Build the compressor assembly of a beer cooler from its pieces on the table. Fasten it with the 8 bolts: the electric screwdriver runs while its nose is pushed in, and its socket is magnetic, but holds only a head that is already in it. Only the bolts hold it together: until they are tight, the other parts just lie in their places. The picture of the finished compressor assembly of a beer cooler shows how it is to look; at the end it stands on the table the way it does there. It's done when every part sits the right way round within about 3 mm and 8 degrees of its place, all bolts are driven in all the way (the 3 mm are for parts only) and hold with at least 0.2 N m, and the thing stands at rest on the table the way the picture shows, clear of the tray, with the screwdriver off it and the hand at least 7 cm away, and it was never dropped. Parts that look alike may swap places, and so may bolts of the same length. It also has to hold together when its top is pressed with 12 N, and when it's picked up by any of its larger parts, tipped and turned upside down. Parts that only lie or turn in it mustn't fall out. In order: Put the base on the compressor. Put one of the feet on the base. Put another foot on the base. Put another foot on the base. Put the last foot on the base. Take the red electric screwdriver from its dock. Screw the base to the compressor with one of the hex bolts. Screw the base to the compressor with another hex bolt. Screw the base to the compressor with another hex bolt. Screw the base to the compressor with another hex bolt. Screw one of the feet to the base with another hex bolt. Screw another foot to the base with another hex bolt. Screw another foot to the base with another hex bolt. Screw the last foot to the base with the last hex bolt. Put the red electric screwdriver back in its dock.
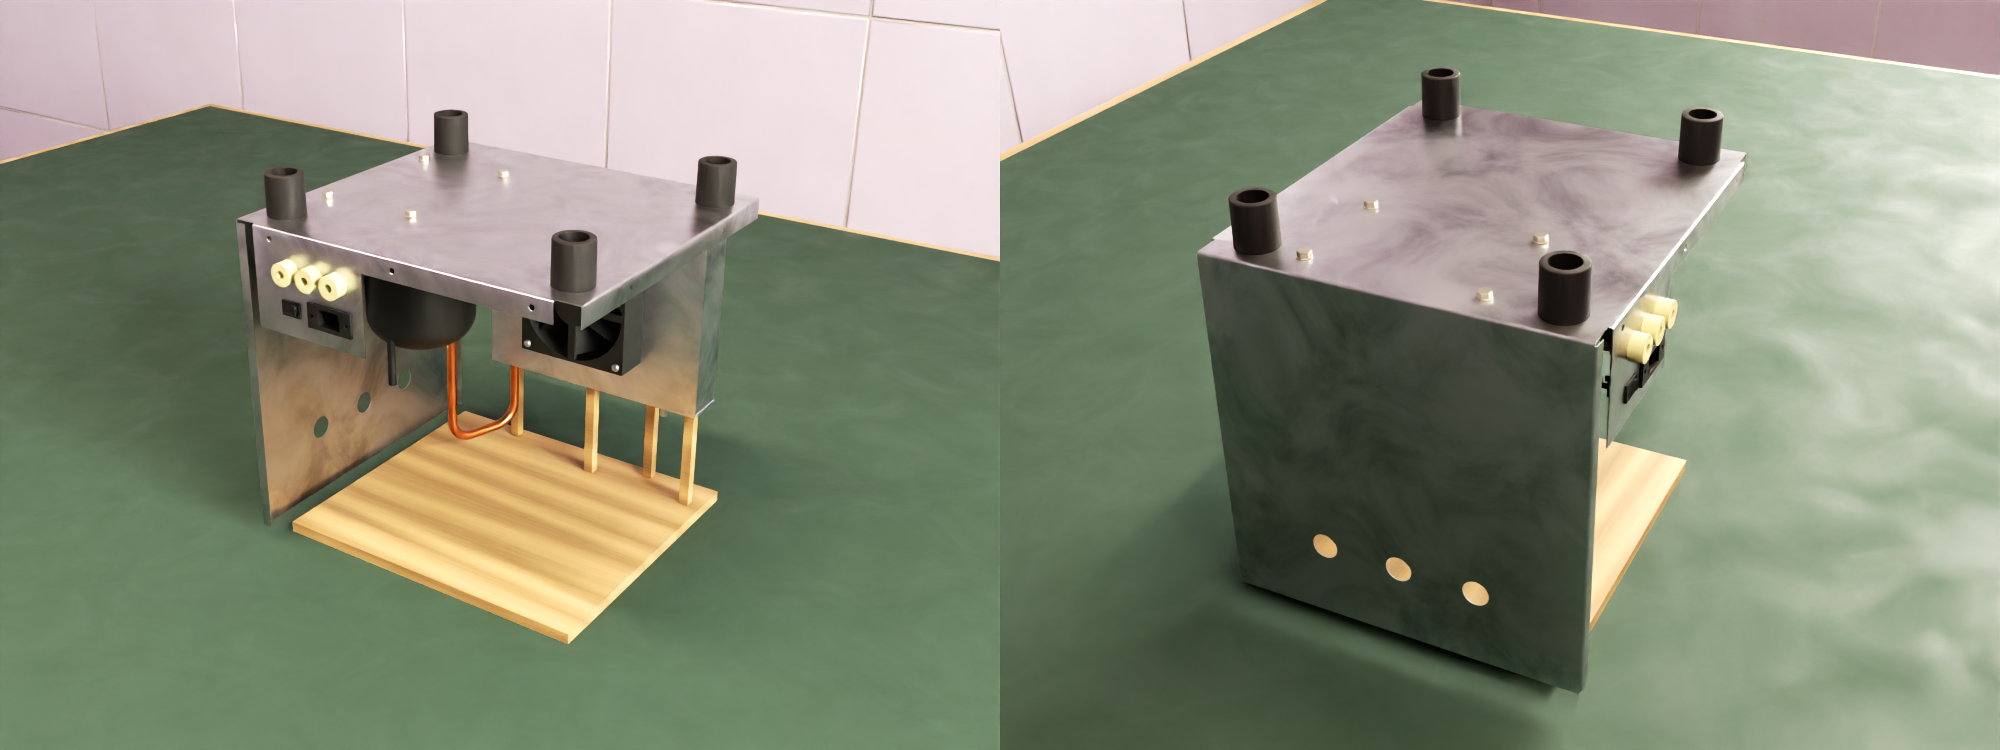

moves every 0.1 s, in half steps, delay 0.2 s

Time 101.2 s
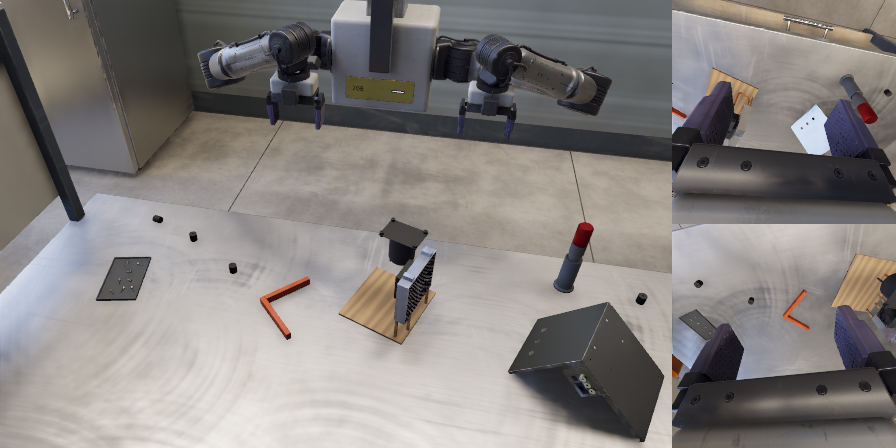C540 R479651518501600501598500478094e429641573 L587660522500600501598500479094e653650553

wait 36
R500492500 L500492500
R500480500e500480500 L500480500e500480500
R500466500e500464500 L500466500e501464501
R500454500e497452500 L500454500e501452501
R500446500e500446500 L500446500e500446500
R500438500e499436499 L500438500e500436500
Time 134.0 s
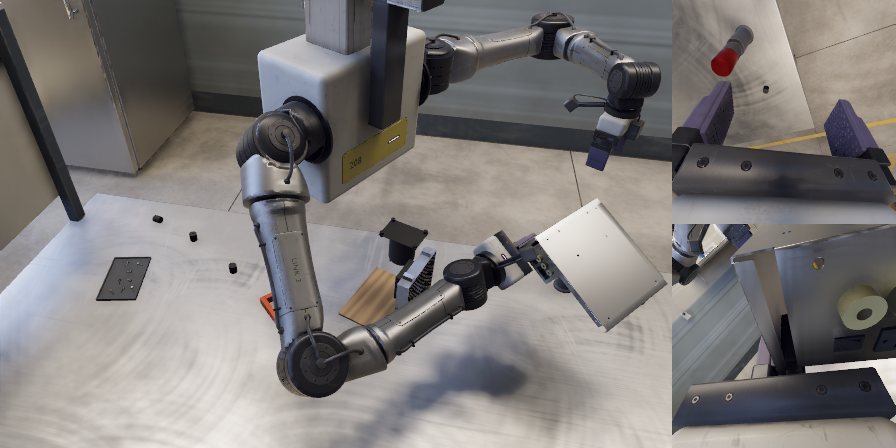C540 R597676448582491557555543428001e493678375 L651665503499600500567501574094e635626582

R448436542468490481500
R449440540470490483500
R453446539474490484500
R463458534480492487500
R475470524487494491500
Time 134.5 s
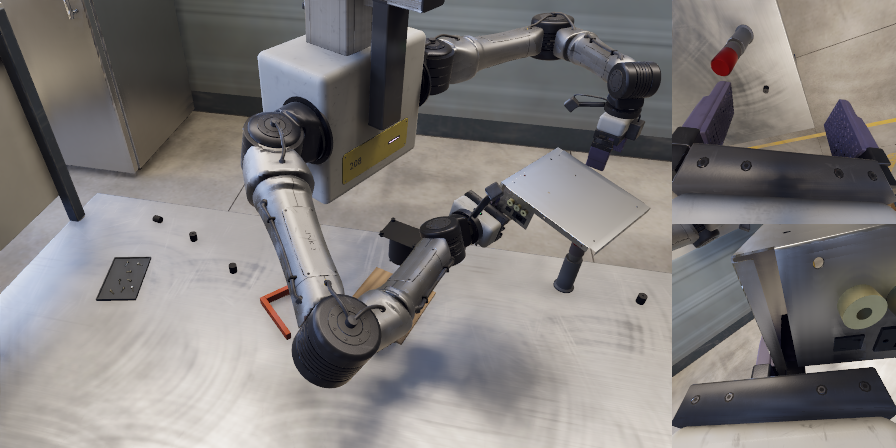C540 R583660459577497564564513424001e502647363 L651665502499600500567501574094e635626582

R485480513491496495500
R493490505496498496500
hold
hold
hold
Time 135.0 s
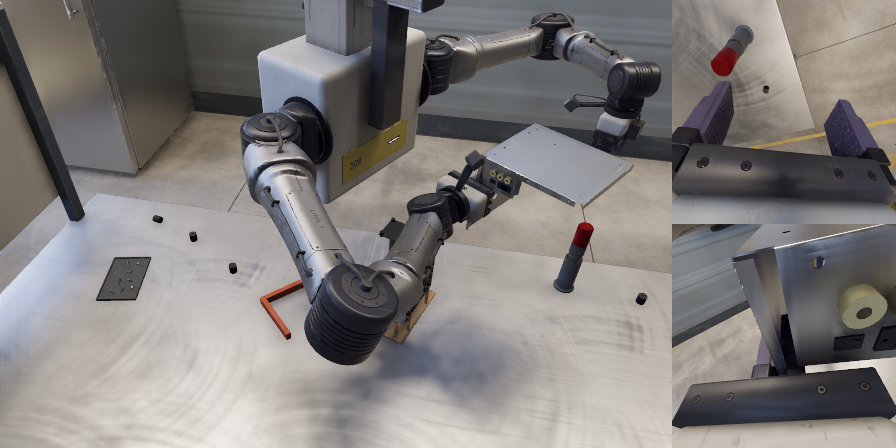C540 R577653464574500567567501426001e506634363 L651665502499600500567501574094e635626582

hold
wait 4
B498502496
B496505489
R499500501500500497500 B494510480
B492514472
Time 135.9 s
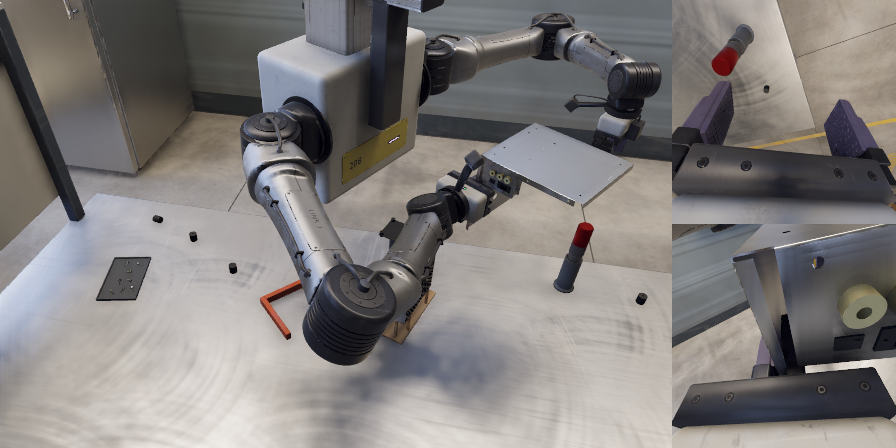C540 R577653464574499567567500426001e506634363 L651665502499600500568501574094e635626582

B489519464
B486522457
B482526450
R500498503 B478529444
B474532438
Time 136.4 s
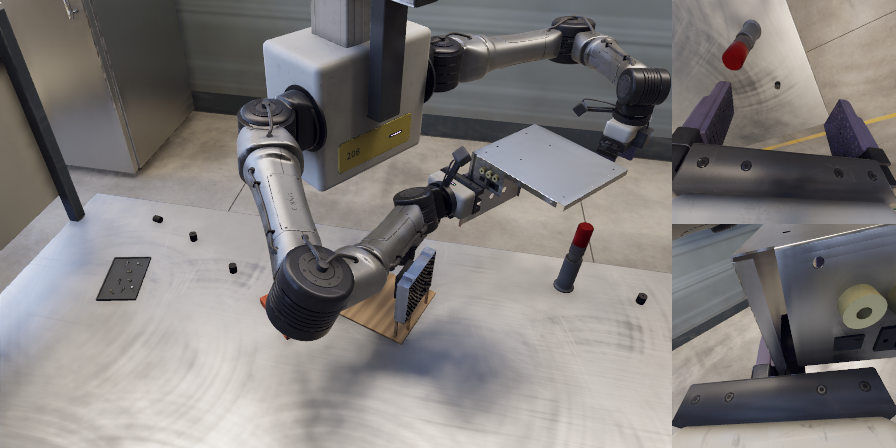C540 R574653465581499559559500419001e492635373 L652665495499600500575501566094e646626576

B470534432
B466535427
B461536423
B457536420
B453535418
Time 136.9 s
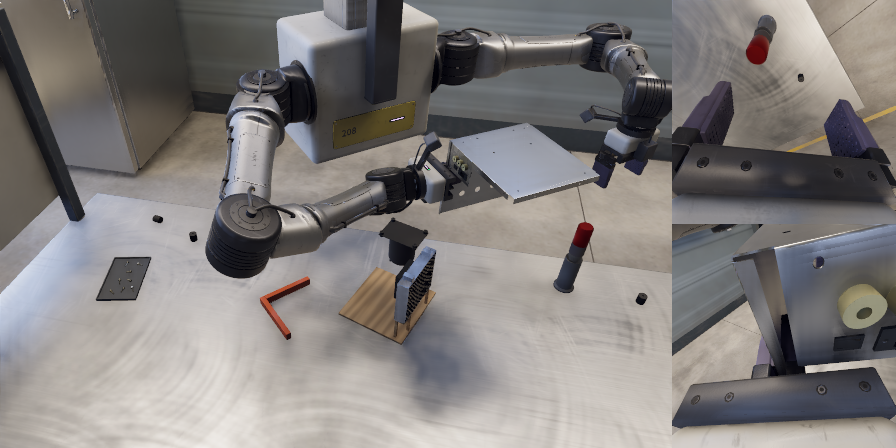C540 R567653473592499538538500408001e466635402 L650665484499600501588501547094e662626564

B449533415
B447530415
B445527414
B444523415
B444518417
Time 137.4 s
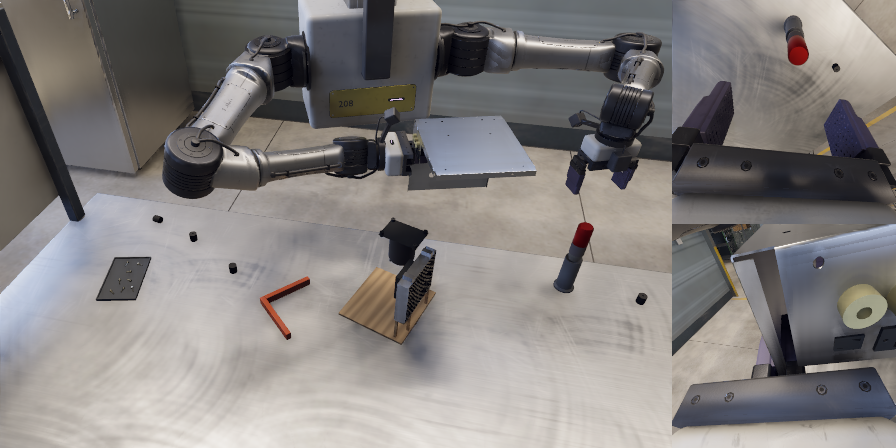C540 R552653492600499505505500400001e436635452 L634665475499600501599501515094e672626548

B445514420
B447511422
B450508426
B454504430
B459501436
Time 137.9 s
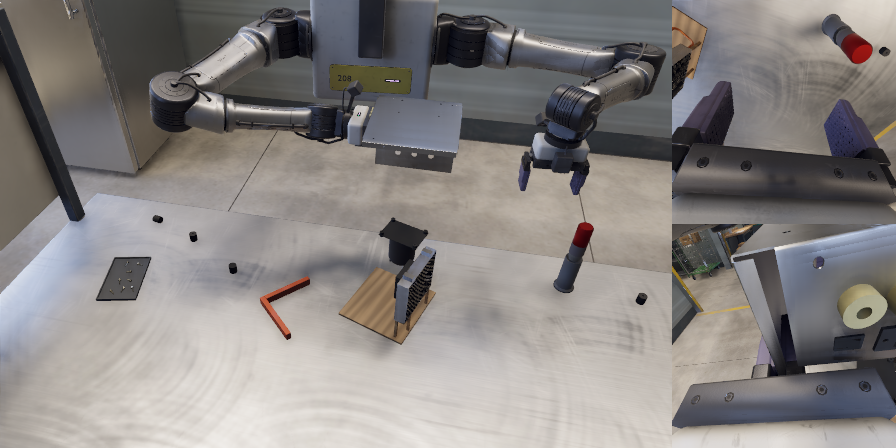C540 R536653515597499476476500403001e414635512 L609666475500600501599501485094e667626533

B463499442
B467498448
B472497455
B478497463
B483497471
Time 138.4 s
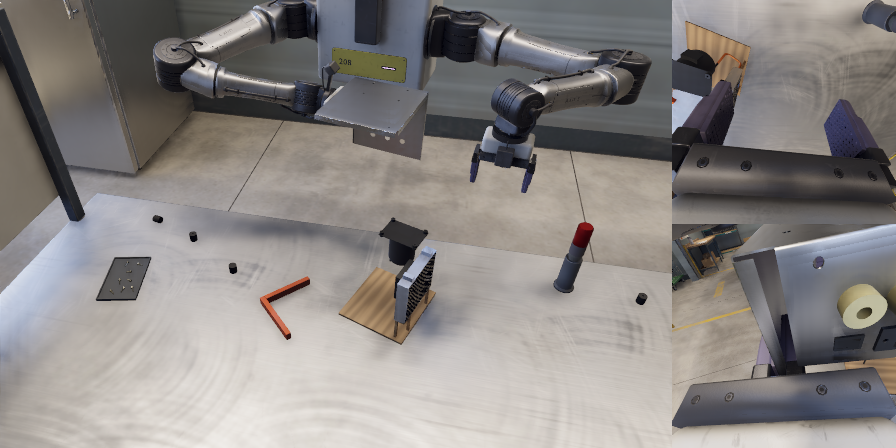C540 R523653535589499455455500411001e404635561 L585666480500600501593501464094e655626523

B488497478
B492498486
hold
hold
hold
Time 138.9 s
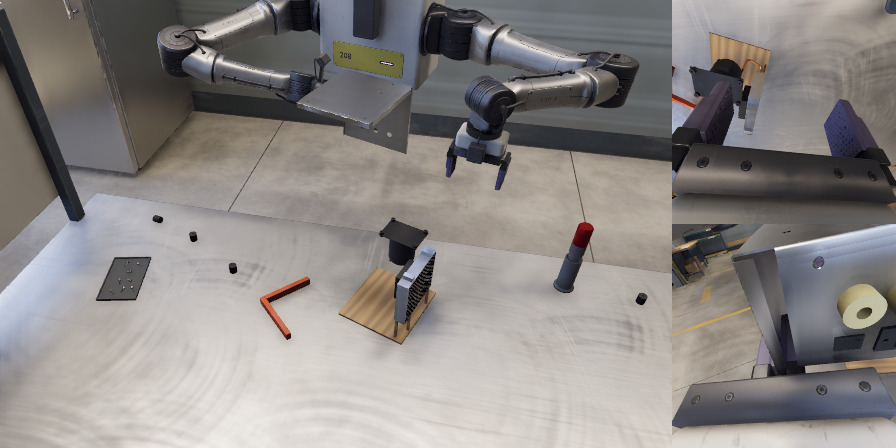C540 R518653543585499448448500415001e401635583 L575666483500600501590501456094e647626520

hold
hold
hold
hold
hold
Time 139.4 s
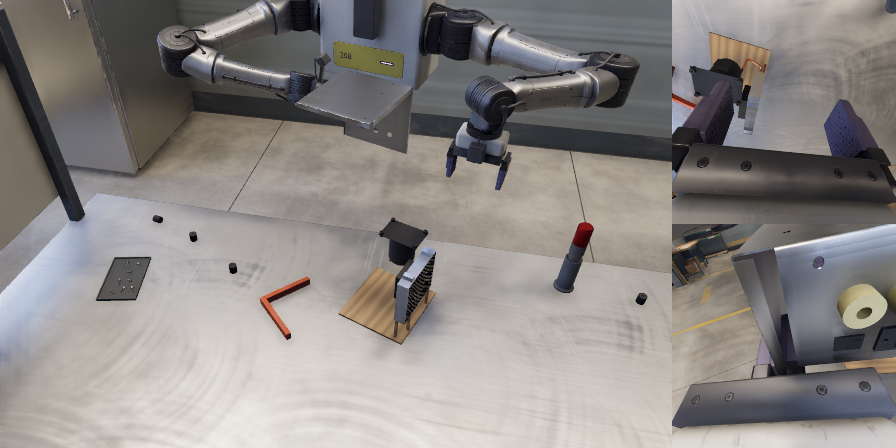C540 R518653543585499448448500415001e401635583 L575665483500600501590501456094e647626520

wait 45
R504508493
R509522481497498500500
R518538465
R525554452499496499500
R530568444
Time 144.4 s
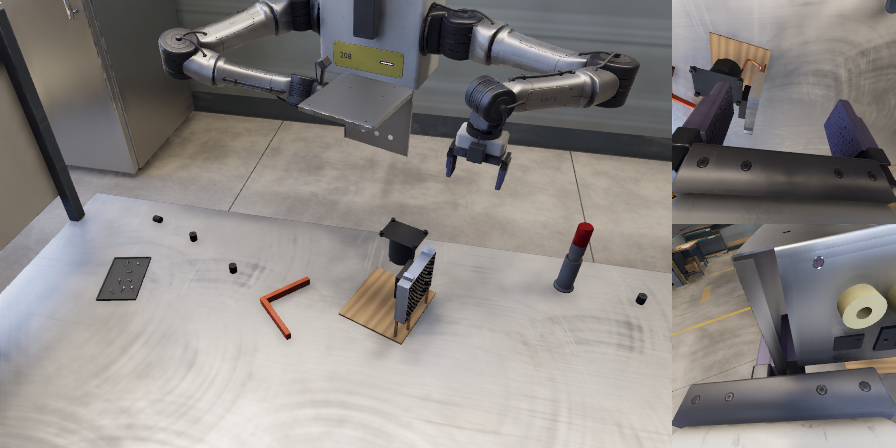C540 R519655541586499448448500414001e402637582 L575665483500600501590501456094e647626520

R535578442500498500500
R536582443499498499500
R535582442
R534582439
R533578435
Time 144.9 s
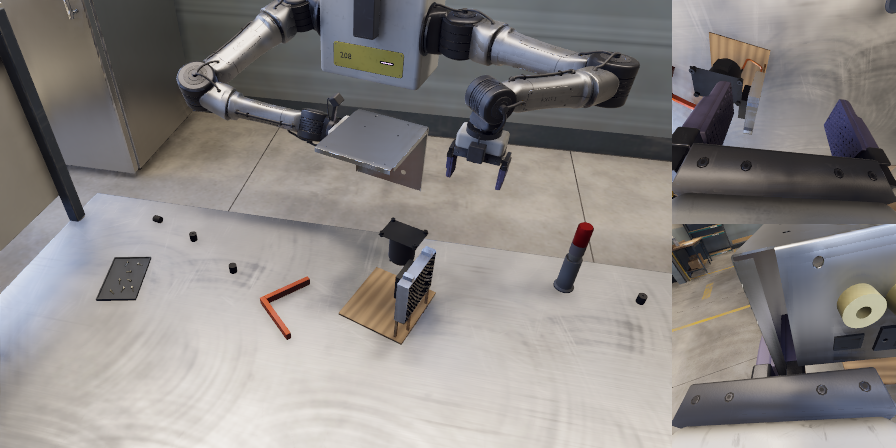C540 R527673527587498451451500413001e412661579 L575665482500600501590501456094e647626520

R533580432499504501500
R533582435
R536582438499506499500
R537584436499508499500
R524568438
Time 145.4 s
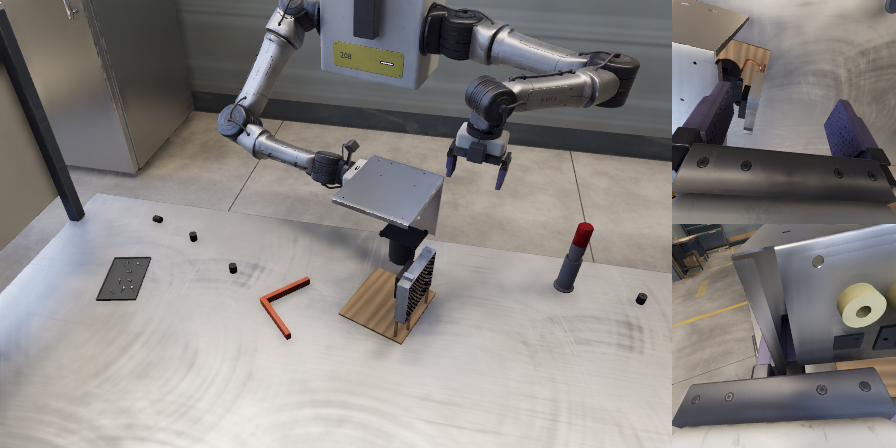C540 R536695510587499451451500413001e436694588 L575665482500600501590501456094e647626520

R501546441
R482526445499504499500
R476516453
R482514467
R489514482
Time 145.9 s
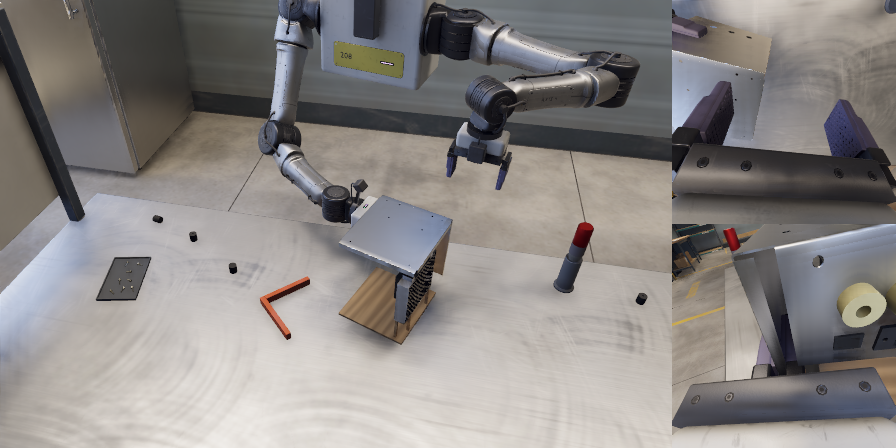C540 R539711494585498448448500415001e460704589 L575665482500600501590501456094e647626520

R495512493
R497506497499502501500
hold
hold
hold
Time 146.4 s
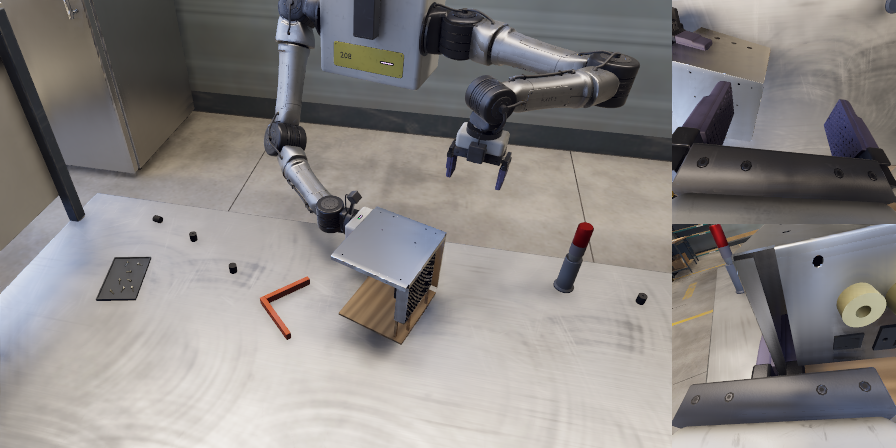C540 R536714490585498447447501415001e463704588 L575665483500600501590501456094e647626520

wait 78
R500502497497498500500
R500504497
R501504499
R501502501
R500502500499500499500
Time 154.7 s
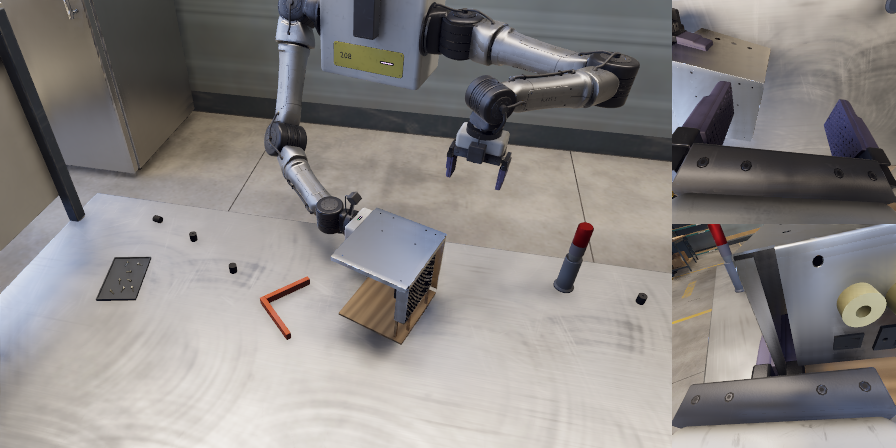C540 R536715489585499447447500415001e464704587 L575665482500600501590501456094e647626520

hold
hold
hold
hold
hold
hold
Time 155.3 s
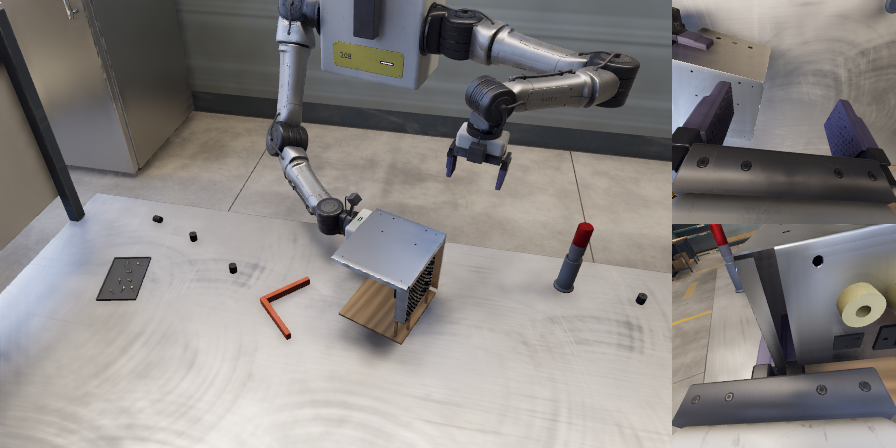C540 R536715490585498447447500415001e465704588 L575665482500600501590501456094e647626520

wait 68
R497500500500502500500
hold
hold
hold
hold
hold
hold
hold
hold
hold
hold
hold
hold
hold
hold
hold
hold
hold
hold
hold
hold
hold
hold
hold
hold
hold
hold
hold
hold
hold
hold
hold
hold
hold
hold
hold
hold
hold
hold
hold
R499502499501500501518
hold
hold
R500502500
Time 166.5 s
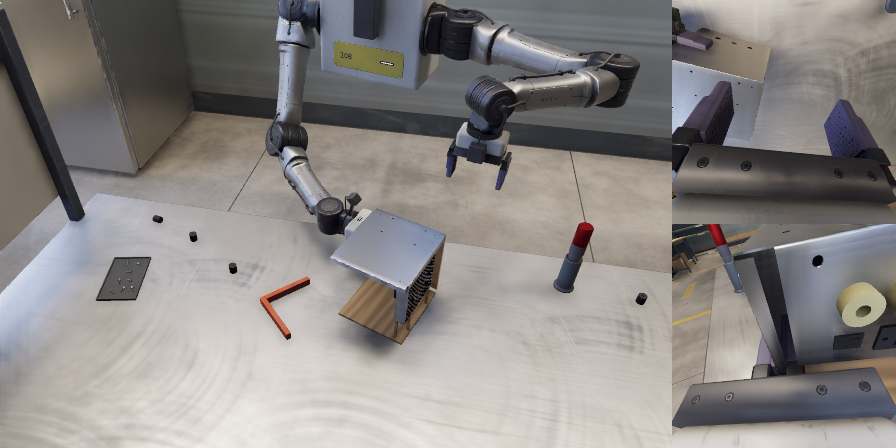C540 R536715489585498447447500415001e464704588 L575665482500600501590501456094e647626520

hold
hold
hold
hold
hold
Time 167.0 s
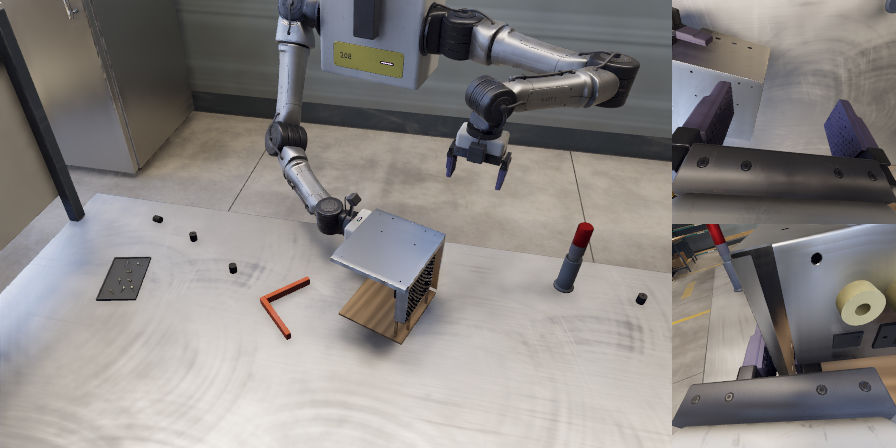C540 R535716489585499447447500415019e464704588 L575665482500600501590501456094e647626520

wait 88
R494500503
R482500508
R465500517
R450500527
R442500536e442508536
R438500541
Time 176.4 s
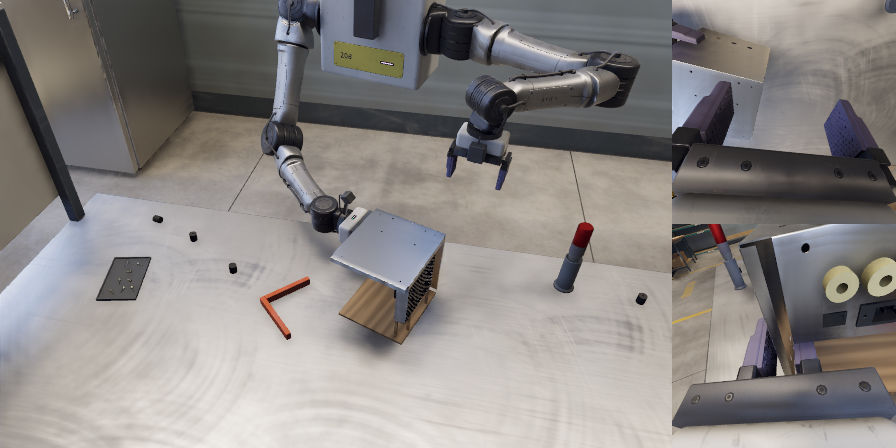C540 R531716492585499447447500415019e461705590 L575665482500600501590501456094e647626520

R436502536502498504505
R434504521503494517500
R435506505505490527504
R435508491507490534500
R437510488508490535500
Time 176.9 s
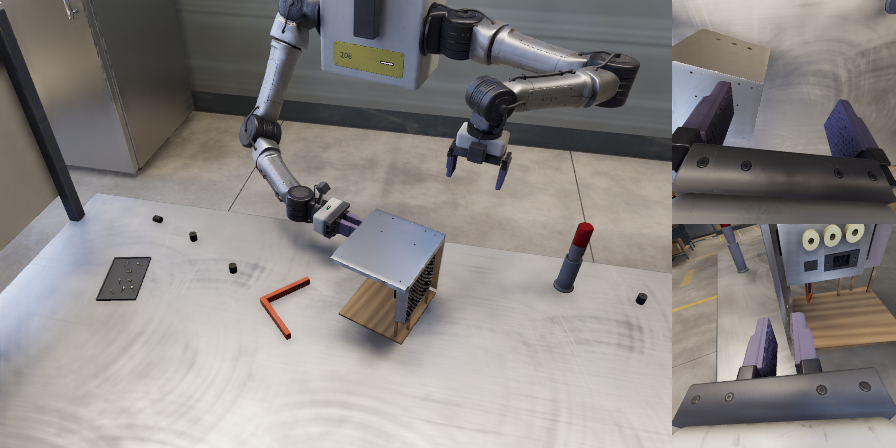C540 R514716500586507449449498414020e444704598 L575666483500600501590501456094e647626520

R439510490508488535500
R437510491508488535500e444436467
R436508490508490535503
R435508491508490535505
R436508493510488534500
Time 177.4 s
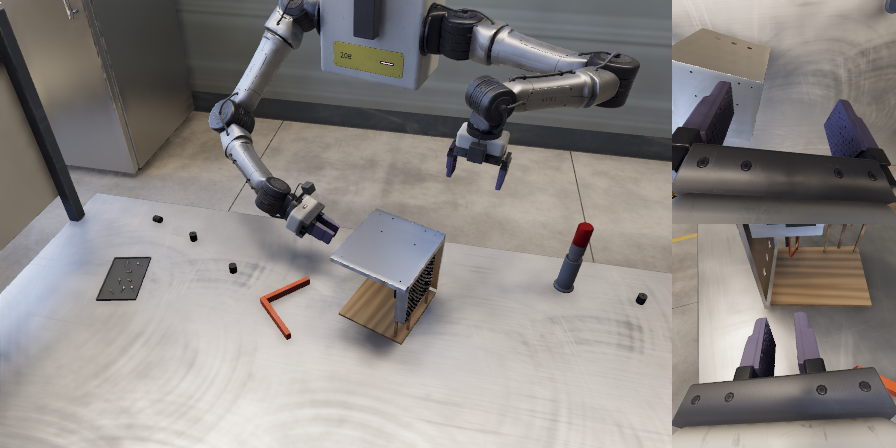C540 R497718498583537459460490409023e426689590 L575666482500600501590501456094e647626520

R439510492510488534505
R437510491508490535500
R439510492507490534500
R439508492508488535500
R437510491508488535503
